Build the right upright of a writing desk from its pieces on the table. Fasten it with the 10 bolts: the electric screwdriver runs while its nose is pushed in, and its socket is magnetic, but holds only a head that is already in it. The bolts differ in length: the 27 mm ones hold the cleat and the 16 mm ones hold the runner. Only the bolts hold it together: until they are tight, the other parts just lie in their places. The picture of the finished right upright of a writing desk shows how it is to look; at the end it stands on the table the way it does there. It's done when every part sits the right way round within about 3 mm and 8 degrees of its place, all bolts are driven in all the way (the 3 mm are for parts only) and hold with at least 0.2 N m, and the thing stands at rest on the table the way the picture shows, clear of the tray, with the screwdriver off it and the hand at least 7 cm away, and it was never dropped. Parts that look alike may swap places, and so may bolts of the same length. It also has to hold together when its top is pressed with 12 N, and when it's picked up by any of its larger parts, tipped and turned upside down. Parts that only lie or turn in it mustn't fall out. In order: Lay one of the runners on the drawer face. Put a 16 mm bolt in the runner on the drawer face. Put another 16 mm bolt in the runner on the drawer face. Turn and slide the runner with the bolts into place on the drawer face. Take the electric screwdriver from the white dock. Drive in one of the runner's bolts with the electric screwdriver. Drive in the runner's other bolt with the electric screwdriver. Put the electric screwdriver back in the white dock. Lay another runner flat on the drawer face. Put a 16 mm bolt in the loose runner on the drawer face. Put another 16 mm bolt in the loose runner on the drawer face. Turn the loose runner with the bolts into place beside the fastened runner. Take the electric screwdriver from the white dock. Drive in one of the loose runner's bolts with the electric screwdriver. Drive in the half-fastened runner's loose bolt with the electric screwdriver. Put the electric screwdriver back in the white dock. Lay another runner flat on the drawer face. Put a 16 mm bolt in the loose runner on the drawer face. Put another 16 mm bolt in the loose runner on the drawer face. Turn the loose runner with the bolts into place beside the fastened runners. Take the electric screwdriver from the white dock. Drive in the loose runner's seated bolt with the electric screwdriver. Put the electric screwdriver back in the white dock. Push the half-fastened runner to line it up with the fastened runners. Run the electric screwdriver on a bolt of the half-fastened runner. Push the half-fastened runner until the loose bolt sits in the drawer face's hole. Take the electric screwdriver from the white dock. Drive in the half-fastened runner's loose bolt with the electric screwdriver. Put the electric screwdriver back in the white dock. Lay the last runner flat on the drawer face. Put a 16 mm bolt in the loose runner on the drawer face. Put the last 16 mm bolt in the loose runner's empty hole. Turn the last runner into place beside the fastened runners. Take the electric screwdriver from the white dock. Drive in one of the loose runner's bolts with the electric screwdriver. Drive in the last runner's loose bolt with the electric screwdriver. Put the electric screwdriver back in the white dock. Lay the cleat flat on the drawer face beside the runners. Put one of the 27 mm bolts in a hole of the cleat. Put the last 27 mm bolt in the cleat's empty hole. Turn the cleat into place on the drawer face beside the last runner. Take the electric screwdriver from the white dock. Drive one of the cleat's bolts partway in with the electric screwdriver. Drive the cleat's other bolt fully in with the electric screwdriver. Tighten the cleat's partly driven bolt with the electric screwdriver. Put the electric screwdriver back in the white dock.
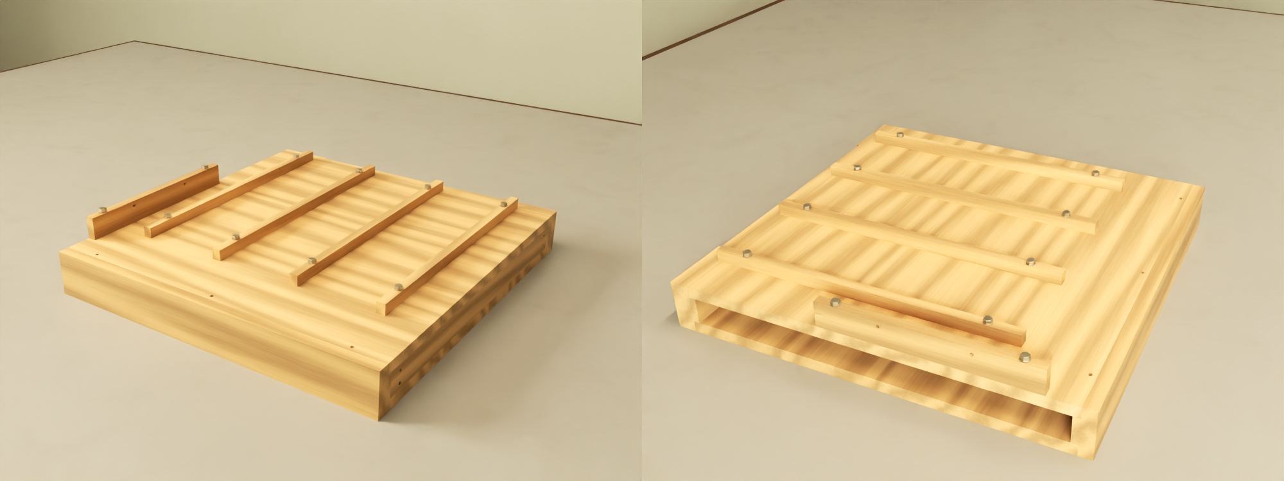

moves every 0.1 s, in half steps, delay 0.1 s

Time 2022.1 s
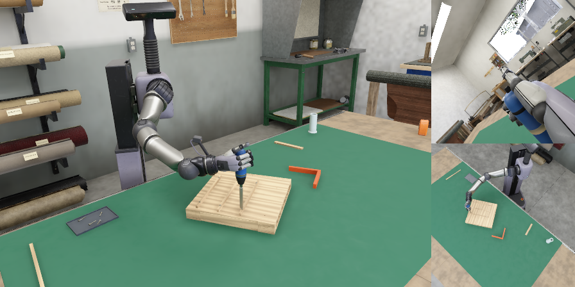C522 R525603494582484555555493417000t557579566i518542578m504535574r490539573e431602548

hold
hold
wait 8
E510502
E533506
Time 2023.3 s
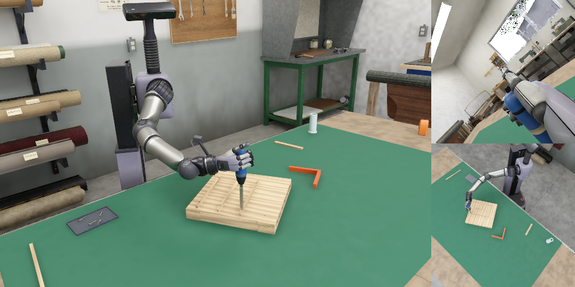C522 R525603494582484555555493417000t557579566i518542578m504535574r490539573e431602548

E564513
E597519
E624524
E642528
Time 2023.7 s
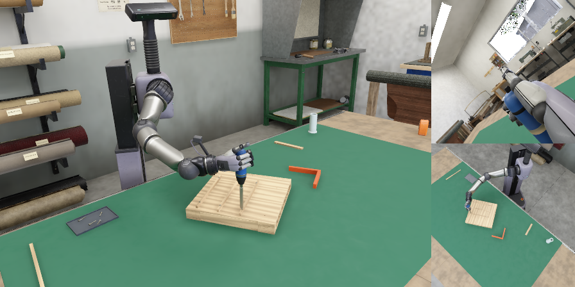C522 R525603494582484555555493417000t557579566i518542578m504535574r490539573e431602548

E649529
E644528
E628525
E603520
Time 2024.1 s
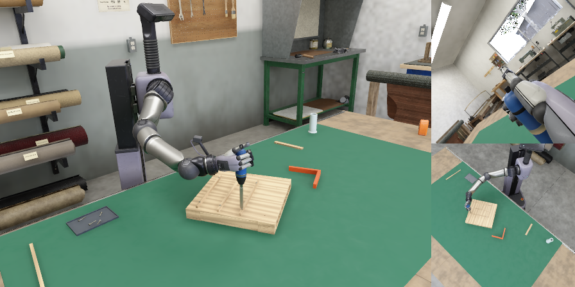C522 R525603494582484555555493417000t557579566i518542578m504535574r490539573e431602548

E569514
hold
hold
hold
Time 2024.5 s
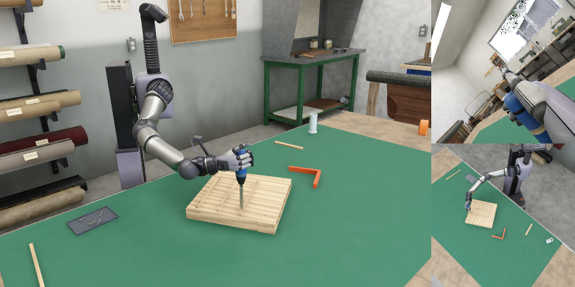C522 R525603494582484555555493417000t557579566i518542578m504535574r490539573e431602548

hold
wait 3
R500494504
R500480504
R500462502
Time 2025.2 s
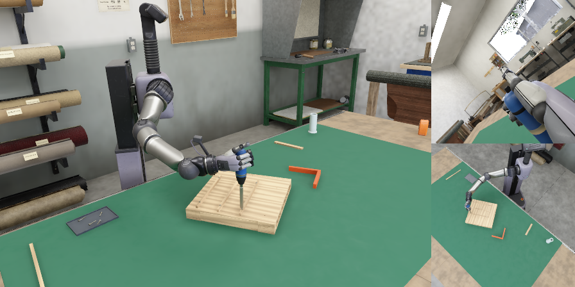C522 R525603494582484555555493417000t557579566i518542578m504535574r490539573e431602548

R500436502
R502416502
R502414504
R500424504
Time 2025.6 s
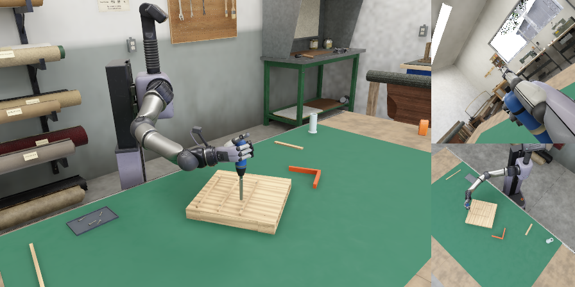C522 R525594494582484555555493417000t557579566i518542578m504535574r490539573e430599547

R500448504
hold
hold
hold
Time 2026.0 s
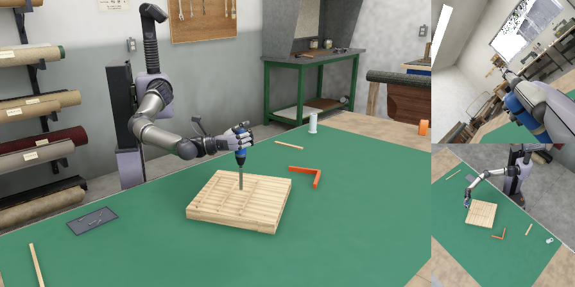C522 R525586494582484555555493417000t557579566i518542578m504535574r490539573e428596546

hold
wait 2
B504503498
B512510495
B523519490
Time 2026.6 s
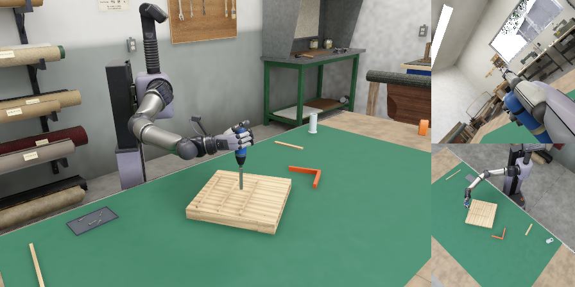C522 R525586494582484555555493417000t557579566i518542578m504535574r490539573e428596547

R507494511 B533528486
B540534483
B545537481
B547539480
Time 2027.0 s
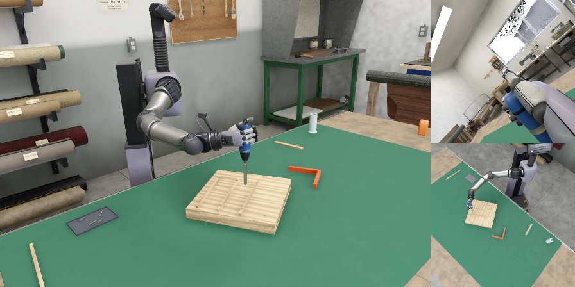C522 R530586503584484552551493415000t557579566i518542578m504535574r490539573e436596559

B546538480
B542535482
B536530485
B528523488
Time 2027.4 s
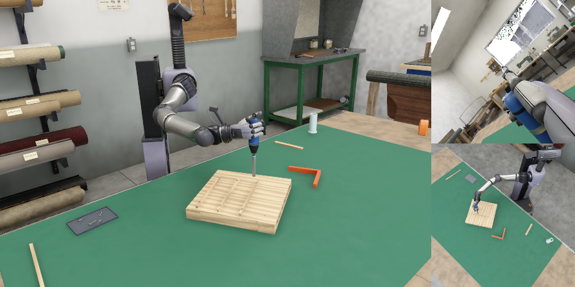C522 R539586515587484547546493412000t557579566i518542578m504535574r490539573e447596577

B517514492
B507506497
B506507497
B513515493
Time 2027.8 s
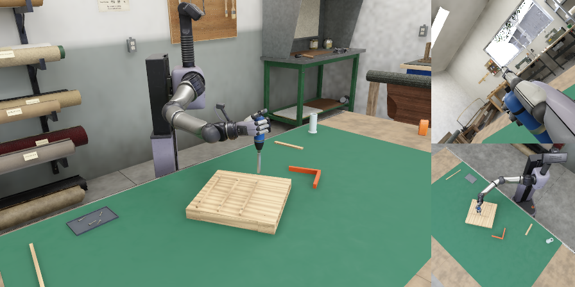C522 R543586520588484545544493411000t557579566i518542578m504535574r490539573e453596584

B523525488
B532534485
B538541482
B541544480
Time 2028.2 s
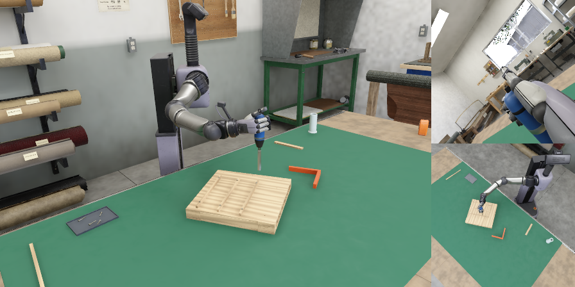C522 R545586527589484542541493409000t557579566i518542578m504535574r490539573e458596594

B541544479
B540542480
B535538483
B529531486
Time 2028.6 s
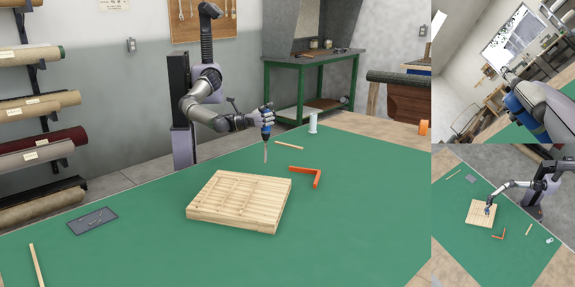C522 R553586541592484536536493407000t557579566i518542578m504535574r490539573e470596613

B520522490
B511512494
hold
hold
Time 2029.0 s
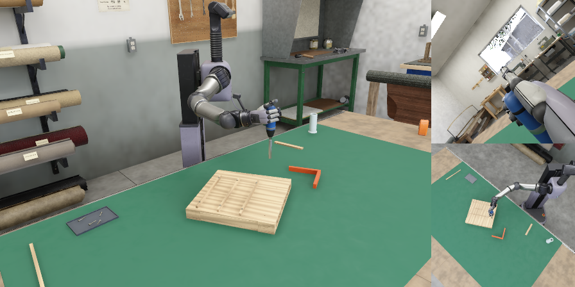C522 R558586548593484533533493406000t557579566i518542578m504535574r490539573e477596623

hold
hold
hold
hold
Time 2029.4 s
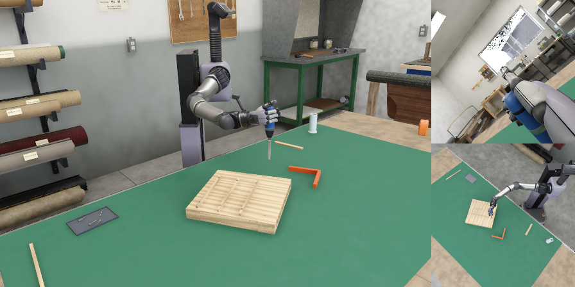C522 R557586548593484533533493406000t557579566i518542578m504535574r490539573e476596623

hold
hold
hold
hold
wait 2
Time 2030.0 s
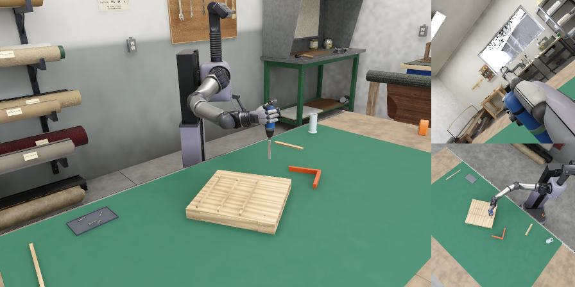C522 R557586548593484533533493406000t557579566i518542578m504535574r490539573e476596623

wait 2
R501496506
R510496523500494500500
R520498545500488500500
R535500575498480500500
R546500602498474502500
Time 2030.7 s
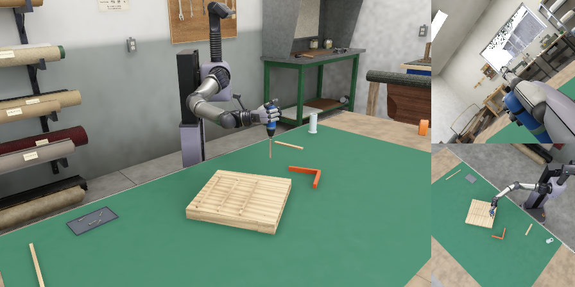C522 R558586552592483537536493407000t557579566i518542578m504535574r490539573e475596623

R555498621498468502500
R558496628500466502500
R561496630500464500500
R563496629498464500500
